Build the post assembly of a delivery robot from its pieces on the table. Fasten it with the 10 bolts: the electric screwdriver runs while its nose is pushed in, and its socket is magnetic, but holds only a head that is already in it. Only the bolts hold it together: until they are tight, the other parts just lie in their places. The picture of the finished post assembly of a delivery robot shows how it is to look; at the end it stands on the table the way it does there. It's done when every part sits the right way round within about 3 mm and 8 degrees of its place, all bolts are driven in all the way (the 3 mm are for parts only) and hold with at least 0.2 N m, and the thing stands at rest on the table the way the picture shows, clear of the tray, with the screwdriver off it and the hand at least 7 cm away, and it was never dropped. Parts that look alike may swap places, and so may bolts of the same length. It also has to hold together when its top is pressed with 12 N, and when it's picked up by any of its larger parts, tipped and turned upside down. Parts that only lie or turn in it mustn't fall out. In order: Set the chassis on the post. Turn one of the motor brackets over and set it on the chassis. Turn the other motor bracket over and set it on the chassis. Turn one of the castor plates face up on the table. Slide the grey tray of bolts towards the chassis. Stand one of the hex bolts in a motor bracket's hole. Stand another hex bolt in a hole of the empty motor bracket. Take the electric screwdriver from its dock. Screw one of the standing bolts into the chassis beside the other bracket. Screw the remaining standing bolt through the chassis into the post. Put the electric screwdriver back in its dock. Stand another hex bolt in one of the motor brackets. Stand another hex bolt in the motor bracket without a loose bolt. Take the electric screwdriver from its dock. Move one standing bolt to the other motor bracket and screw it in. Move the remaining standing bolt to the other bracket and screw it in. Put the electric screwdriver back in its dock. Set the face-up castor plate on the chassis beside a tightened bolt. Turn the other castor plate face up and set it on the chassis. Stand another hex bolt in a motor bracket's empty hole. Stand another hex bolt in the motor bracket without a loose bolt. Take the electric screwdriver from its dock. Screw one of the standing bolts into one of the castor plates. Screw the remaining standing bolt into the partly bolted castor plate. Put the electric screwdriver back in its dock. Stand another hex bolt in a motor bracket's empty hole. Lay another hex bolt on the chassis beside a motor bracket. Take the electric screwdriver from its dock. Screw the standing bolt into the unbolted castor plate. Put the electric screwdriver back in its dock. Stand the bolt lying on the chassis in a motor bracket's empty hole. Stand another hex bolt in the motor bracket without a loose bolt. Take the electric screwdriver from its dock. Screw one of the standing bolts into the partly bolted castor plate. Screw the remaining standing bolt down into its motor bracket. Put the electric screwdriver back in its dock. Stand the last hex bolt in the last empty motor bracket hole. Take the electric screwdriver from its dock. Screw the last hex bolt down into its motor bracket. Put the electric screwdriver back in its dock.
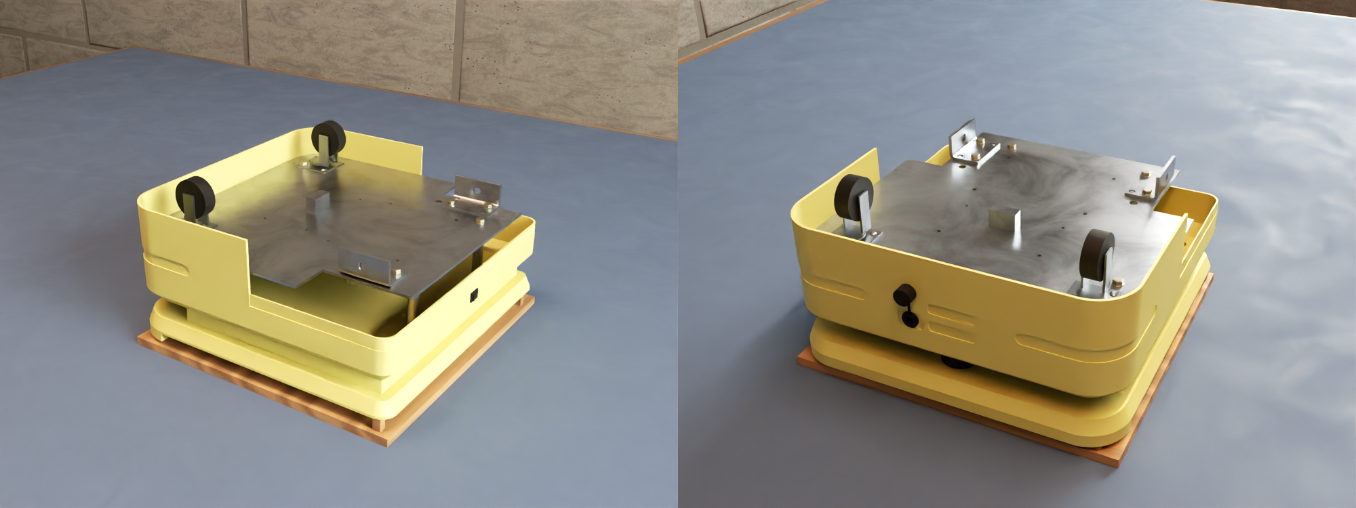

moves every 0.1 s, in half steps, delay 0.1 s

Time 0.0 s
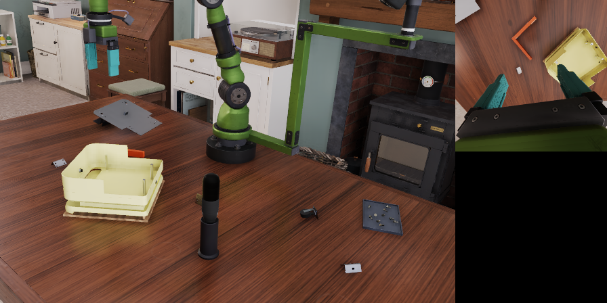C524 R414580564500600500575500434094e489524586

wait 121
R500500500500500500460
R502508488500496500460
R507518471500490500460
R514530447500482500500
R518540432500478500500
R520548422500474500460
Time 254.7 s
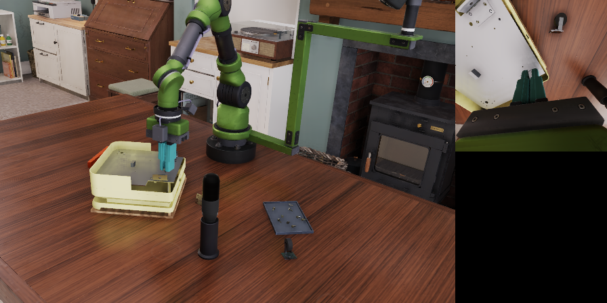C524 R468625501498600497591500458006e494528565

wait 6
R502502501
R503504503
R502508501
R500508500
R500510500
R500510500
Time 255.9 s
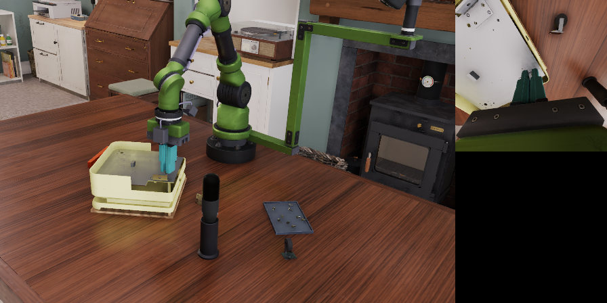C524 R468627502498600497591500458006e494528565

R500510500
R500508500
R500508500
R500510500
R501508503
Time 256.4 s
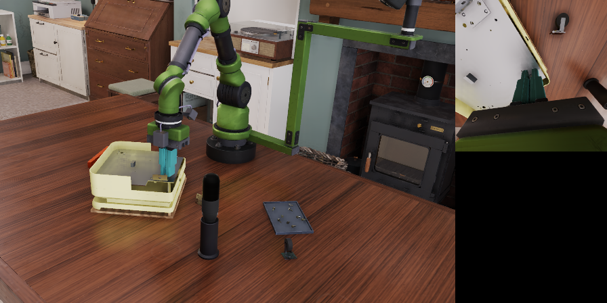C524 R468629501498600497591500458006e493529564

R500500500
hold
hold
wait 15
R500498500
R499494497
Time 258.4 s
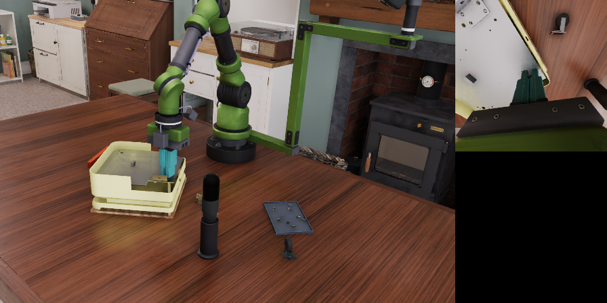C524 R468629501498600497591500458006e493529564

R500496500
R501500503
R501504503
R501506503
R501508503
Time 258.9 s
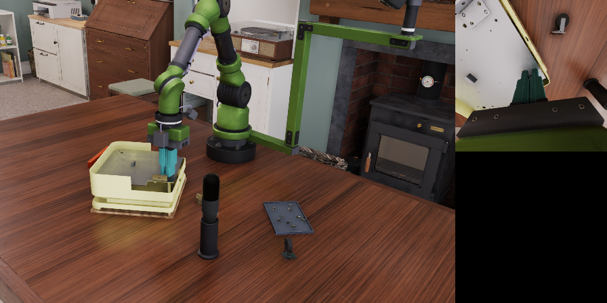C524 R468629502498600496591500458006e493529564

R501506503
R501506503
hold
R502504501
R500504500
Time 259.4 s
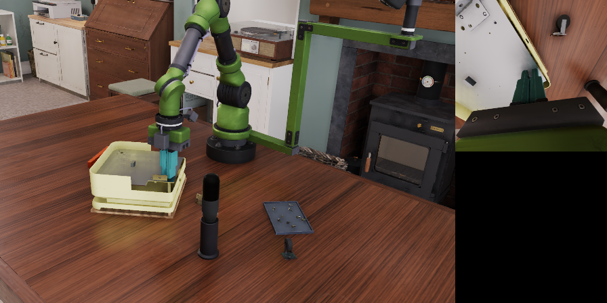C524 R468630502498600496591500458006e493529564

hold
R500500500
hold
hold
hold
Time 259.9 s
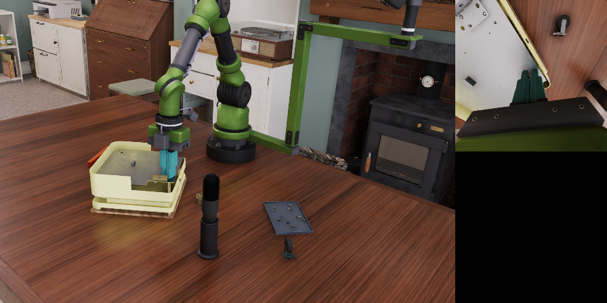C524 R468630502498600497591500458006e493529564

hold
hold
hold
hold
hold
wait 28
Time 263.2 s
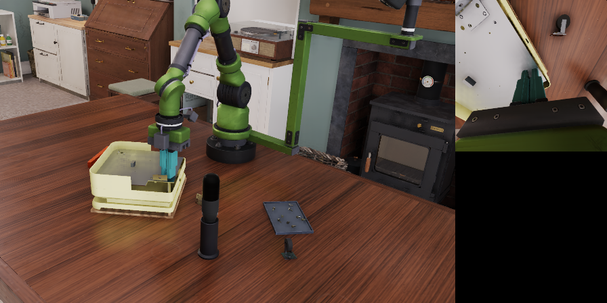C524 R468630502498600497591500458006e493529564

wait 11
R500500500500500500514
R500500500500500500504
R500488500
R500466500
R511458498500506496500
R532470495502516488500
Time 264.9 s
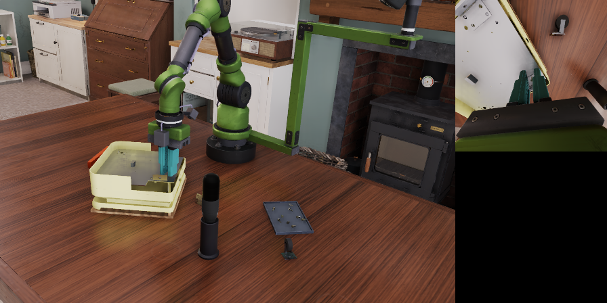C524 R468627502498600496591500458010e494528565

R552488492503522482500
R564500490503526480500
R569506493506528479500
R571510493507530477500
R571512495507530477500
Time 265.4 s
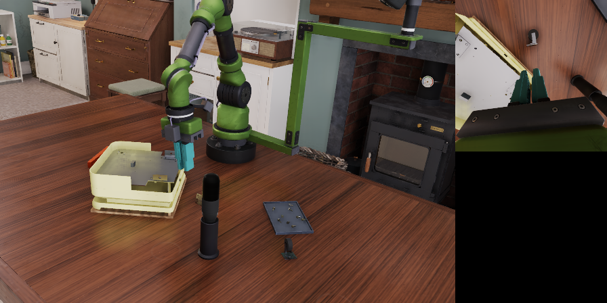C524 R482624500513599498580489441010e495528565

R570512497509528478500
R569512499511528478500
R570512501511528478500
R569512503512526479500
R569512505512526479500
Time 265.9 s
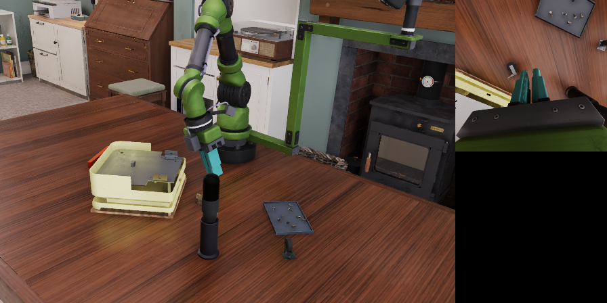C524 R501627500532595500558480421010e496529562

R570514508512526479500
R569514510515526478500
R567514511517524479500
R567514511517524479500
R566516513517524479500
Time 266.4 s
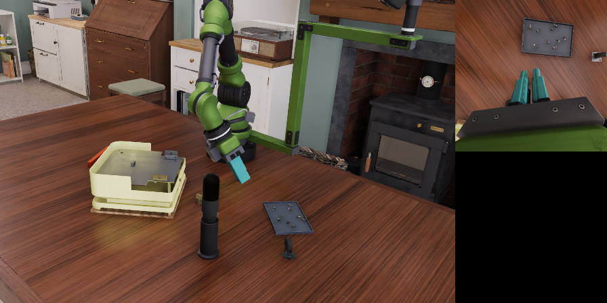C524 R519631502550586503534483407010e496530559

R565516515519524479500
R560516517520522482500
R554516515517518483500
R542514512514514486500
R529510509510510491500
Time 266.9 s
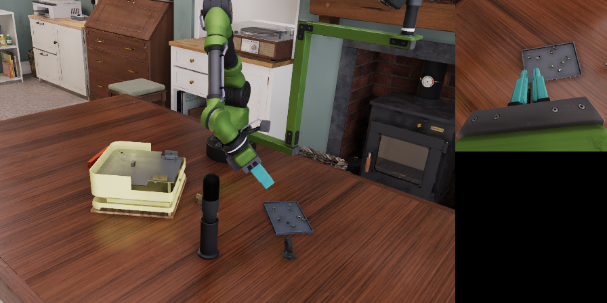C524 R535635505565576504512495401010e496533554

R515508506507506494500
R506504502
hold
hold
hold
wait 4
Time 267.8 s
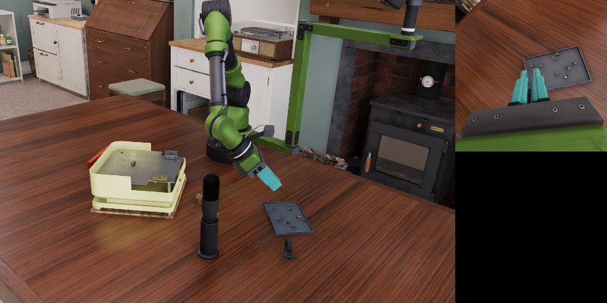C524 R540637506569572505507500400010e495534552

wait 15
R502500501
R513506501500502500500
R527512502
R538518502500502500500
R544524502
R542530503500502500500
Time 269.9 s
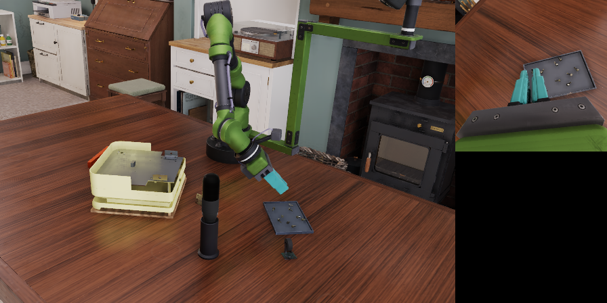C524 R546640507569572504505500400010e496535550

R533534502
R523530502498502499500
R513522501
R504512500
hold
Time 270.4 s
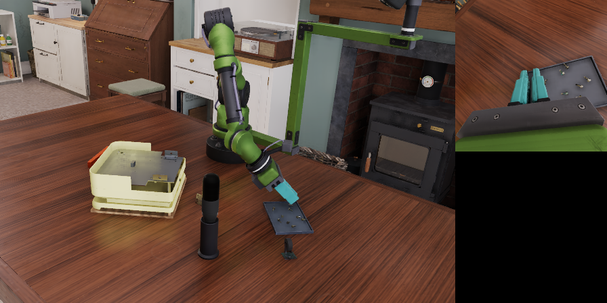C524 R552647507569572503504500400010e497540544

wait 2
R500500500
R500502500
R500506500
R500508500
R500506500
R500506500
